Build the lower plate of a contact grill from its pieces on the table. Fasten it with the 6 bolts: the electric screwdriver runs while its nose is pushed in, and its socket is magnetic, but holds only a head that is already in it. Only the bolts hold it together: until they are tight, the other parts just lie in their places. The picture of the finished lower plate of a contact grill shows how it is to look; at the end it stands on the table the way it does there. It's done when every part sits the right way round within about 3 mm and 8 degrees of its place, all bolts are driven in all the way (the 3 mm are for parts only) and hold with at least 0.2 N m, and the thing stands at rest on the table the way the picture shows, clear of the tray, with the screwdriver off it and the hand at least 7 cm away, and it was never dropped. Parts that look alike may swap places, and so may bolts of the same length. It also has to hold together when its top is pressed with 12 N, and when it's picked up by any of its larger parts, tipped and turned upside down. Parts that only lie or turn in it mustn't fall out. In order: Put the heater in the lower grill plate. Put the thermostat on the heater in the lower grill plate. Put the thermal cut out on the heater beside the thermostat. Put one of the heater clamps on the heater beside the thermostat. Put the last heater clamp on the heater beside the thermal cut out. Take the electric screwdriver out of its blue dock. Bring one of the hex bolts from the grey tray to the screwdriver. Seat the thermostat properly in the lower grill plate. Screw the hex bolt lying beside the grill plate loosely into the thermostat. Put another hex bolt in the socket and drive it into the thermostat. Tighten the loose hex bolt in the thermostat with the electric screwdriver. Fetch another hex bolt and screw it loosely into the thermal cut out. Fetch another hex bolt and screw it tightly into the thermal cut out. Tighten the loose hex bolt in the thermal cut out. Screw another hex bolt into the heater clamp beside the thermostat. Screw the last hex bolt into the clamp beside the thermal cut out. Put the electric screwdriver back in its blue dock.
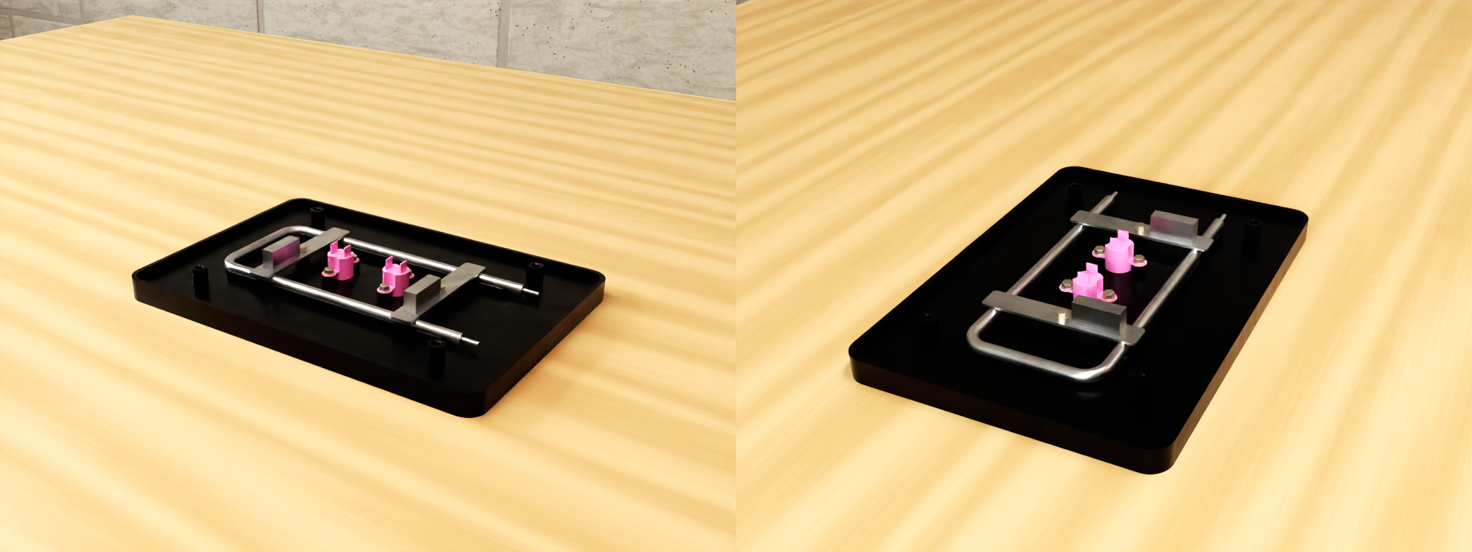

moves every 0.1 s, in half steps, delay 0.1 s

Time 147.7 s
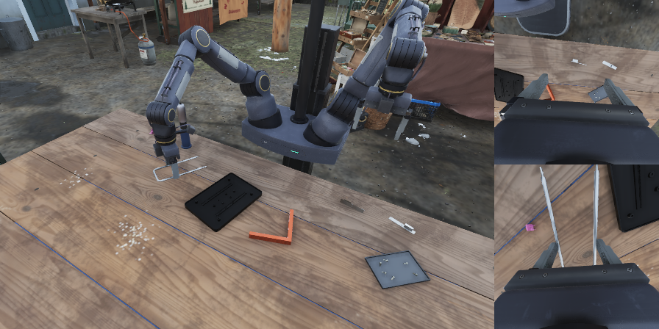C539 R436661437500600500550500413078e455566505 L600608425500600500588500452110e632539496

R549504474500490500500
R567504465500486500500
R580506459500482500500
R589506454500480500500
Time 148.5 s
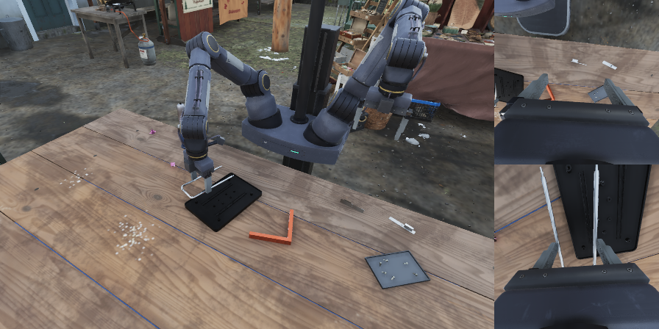C539 R466664421500600501568500426078e464568492 L600608425500600500588500452110e632540496

R564518467497486500500
R541528481499492498500
R525536492500496500500
R513538497500498500500
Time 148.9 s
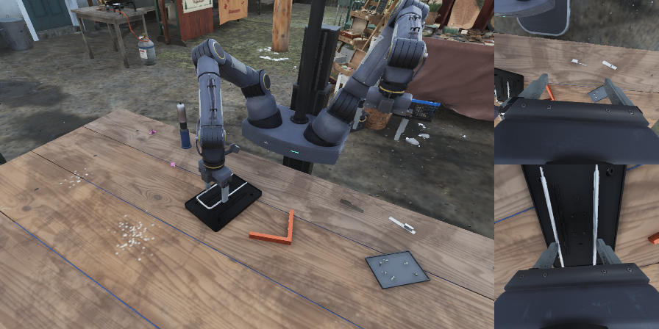C539 R478669415500600500574500432078e469572484 L600608425500600500588500452110e632540496

R506526500
R501516502
R498506501
R500502500
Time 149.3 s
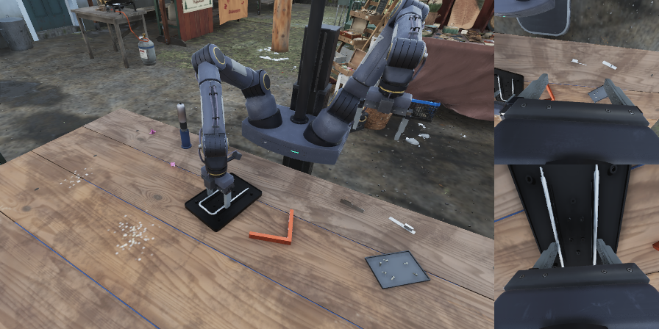C539 R479674414500600500574500433078e470575481 L600608425500600500588500452110e632540496

hold
R501498502
hold
hold
R500498503
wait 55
R503498503
R505500503498498501500
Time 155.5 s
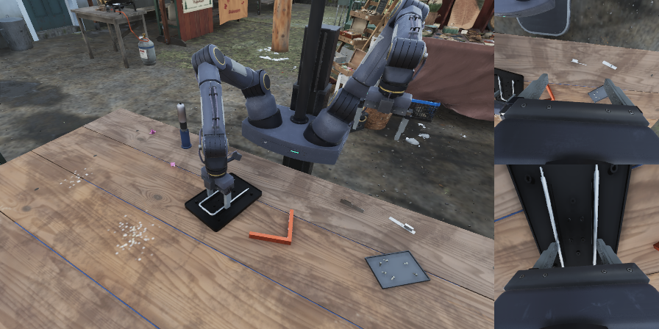C539 R479675414500600500574500433078e470576481 L600608425500600500588500452110e632540496

R505502503
R504504505
R501504504
R500504503
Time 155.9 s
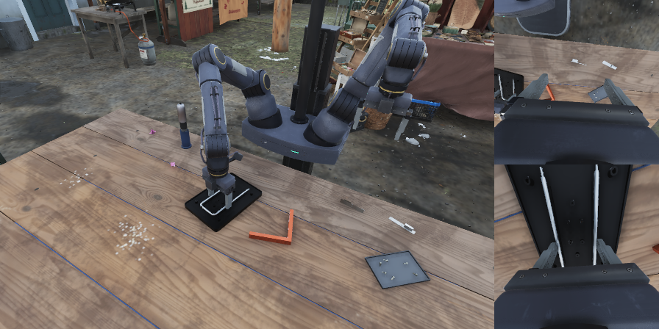C539 R480675415499600499575500433078e470575481 L600608425500600500588500452110e632540496

hold
R500500500
hold
hold
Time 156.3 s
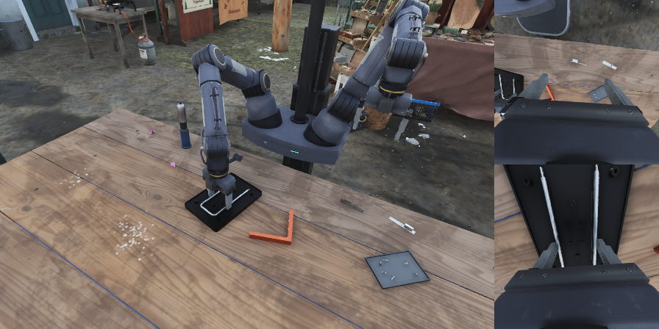C539 R480676415499600499575500433078e470576481 L600608425500600500588500452110e632539496

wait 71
R500498503500500500514
R500498503500500500504
hold
hold
hold
hold
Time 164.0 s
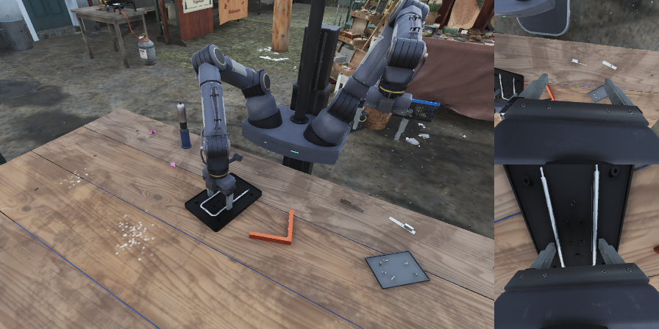C539 R480676415500600499575500433082e470576481 L600608425500600500588500452110e632540496

hold
hold
R501500502
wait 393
R500498503500500500509
hold
hold
hold
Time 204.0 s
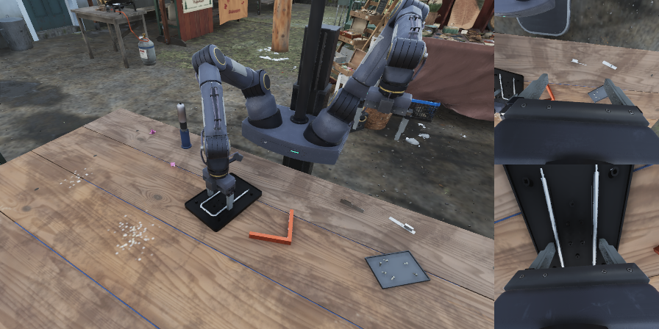C539 R480676415500600500575500433091e470576481 L600608425500600500588500452110e632540496

R500496500
R500486500
R500472500
R497454503500504500500
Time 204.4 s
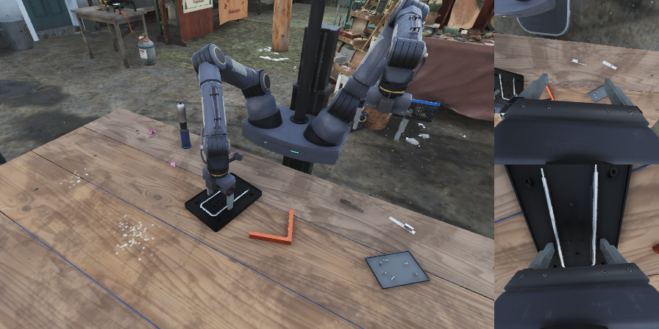C539 R480674415500600500575500433091e470575481 L600608425500600500588500452110e632540496

R489446509500510500460
R475454526500528500460
R456470544500546500460
R439482561500566500500
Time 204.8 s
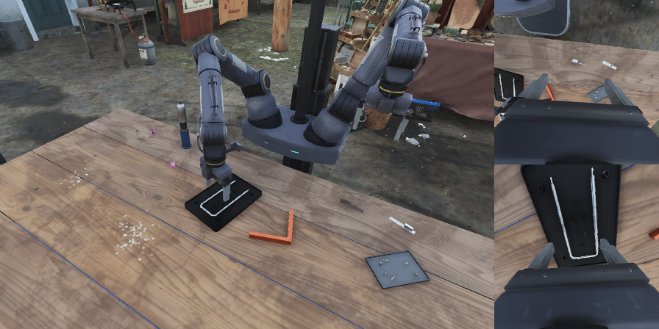C539 R477665418499600500565500424091e470570485 L600608425500600500588500452110e632539496

R431492571500576500460
R426496577500584500460
R428498579499584498472
R425498576499586498500
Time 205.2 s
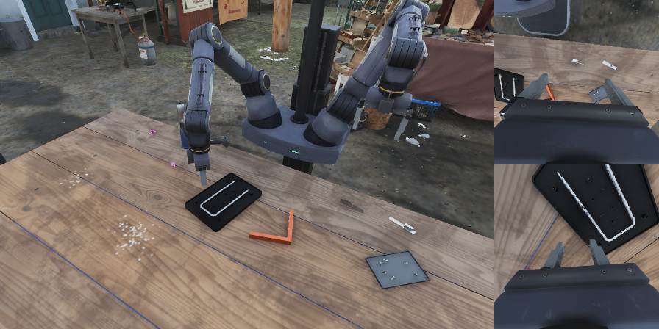C539 R460664434499600499507499400045e466560499 L600608425500600500588500452110e632539496

R424498571502584499500
R423498570502584499500
R422498576500584500500
R426498580500584500500
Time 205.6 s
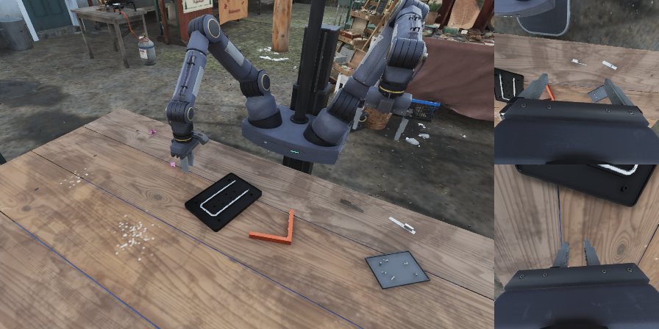C539 R446663447500600499454499411028e464557506 L600608425500600500588500452110e632539496

R432502578500582500500
R435506572500578500500
R446510561500566500500
R458520546500550500500
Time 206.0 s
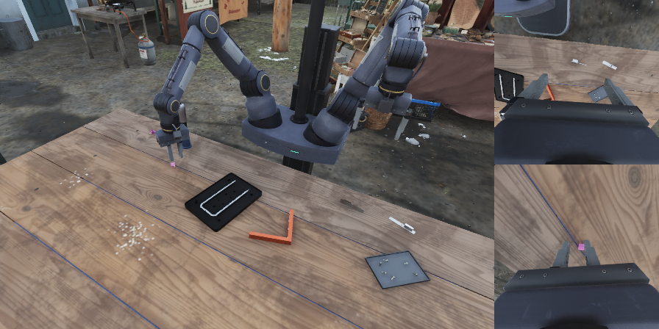C539 R432664462500600499413500450028e463554514 L600608425500600500588500452110e632539496

R470530533503534500500
R484532518501520502500
R494526508500508500500
hold
